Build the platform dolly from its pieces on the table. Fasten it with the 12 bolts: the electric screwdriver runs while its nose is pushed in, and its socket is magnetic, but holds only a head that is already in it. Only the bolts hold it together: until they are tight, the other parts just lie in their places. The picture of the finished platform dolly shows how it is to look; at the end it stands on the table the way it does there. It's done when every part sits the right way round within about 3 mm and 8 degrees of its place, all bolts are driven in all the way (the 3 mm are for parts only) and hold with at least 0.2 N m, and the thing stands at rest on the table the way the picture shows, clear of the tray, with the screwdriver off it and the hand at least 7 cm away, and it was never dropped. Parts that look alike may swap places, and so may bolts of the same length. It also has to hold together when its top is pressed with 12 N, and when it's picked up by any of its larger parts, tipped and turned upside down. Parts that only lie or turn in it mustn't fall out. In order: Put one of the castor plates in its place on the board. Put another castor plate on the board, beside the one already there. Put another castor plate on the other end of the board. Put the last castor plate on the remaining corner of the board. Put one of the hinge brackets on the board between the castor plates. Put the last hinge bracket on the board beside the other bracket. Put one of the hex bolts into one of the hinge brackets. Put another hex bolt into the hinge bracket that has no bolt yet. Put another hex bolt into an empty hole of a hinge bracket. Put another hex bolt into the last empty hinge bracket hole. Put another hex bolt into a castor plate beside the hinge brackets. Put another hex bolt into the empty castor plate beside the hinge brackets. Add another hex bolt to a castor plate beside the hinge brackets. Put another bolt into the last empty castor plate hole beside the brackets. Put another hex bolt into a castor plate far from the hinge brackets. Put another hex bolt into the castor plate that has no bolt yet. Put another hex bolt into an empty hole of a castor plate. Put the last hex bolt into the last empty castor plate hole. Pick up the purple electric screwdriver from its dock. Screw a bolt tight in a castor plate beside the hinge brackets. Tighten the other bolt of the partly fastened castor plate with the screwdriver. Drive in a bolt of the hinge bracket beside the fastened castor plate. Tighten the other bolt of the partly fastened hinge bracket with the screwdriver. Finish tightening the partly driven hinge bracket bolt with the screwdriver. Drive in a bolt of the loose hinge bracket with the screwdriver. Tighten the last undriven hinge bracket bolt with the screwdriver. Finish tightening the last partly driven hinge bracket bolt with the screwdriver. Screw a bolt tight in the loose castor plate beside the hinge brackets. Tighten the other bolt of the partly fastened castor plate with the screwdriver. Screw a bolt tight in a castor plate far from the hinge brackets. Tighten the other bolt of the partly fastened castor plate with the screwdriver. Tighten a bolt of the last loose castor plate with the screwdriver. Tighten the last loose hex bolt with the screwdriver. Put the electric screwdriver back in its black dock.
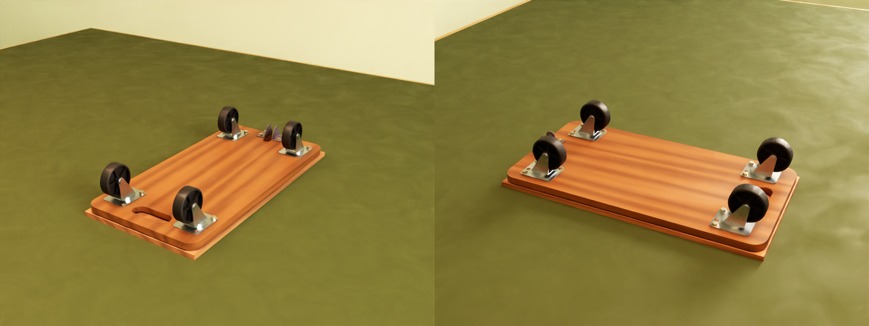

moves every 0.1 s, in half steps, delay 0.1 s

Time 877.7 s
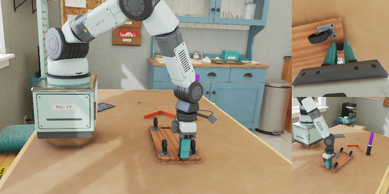C516 R538615459501600500510500401022e497488439

hold
hold
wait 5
R500502500
hold
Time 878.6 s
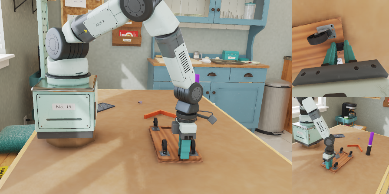C516 R538616459501600500510500401022e497489440

hold
hold
hold
R500502500
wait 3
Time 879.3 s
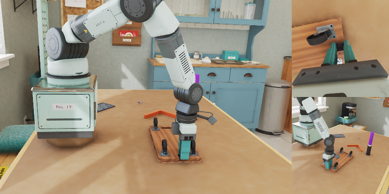C516 R538616459501600500510500401022e497489440

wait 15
R500500500500500500515
R500500500500500500508
hold
hold
hold
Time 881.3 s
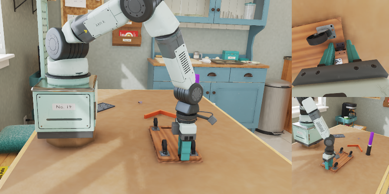C516 R538616459501600500510500401030e497489440

hold
hold
hold
hold
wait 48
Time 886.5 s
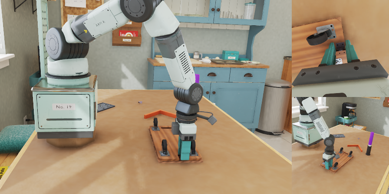C516 R538616459501600500510500401030e497489440

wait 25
R500498500
R501486502
R503468505500496500500
R510446515500486496500
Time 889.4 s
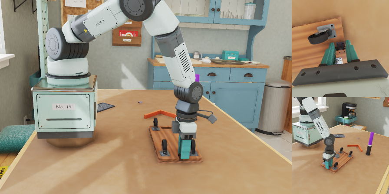C516 R538613459501600500511500401030e496487440

R519430526497474490500
R534426543494452483500
R546430562494434478504
R544442578491426478500
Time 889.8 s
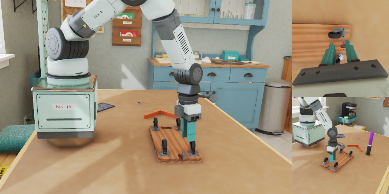C516 R545598468513599499542493410030e493476445

R542452591491420476500
R541462598489416477500
R537474595487418477500
R533478602485420478500
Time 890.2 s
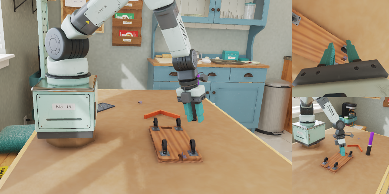C516 R553590488529596503583476450034e495470455

R527478607485420478500
R524478606485420478500e516496543
R519480604483420479500
R514484607481420478500
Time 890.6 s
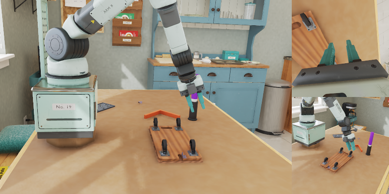C516 R558585514540591514589458515034e499469465

R506488610481420478500e519504549
R497490613482420480500
R490492609480424481500e515502555
R489494607480426481500
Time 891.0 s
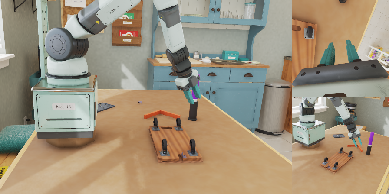C516 R558583534543587523564453561034e502470477

R487498611481424483500
R482500611481424483500
R477500609481426483500e499496585
R469500610481426483500
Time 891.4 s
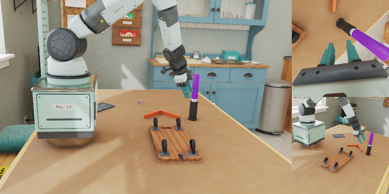C516 R554583558538586534513459590034e503469495

R465502603483430484500
R467504584485440487500
R470504568488450488500
R470500563490454489500
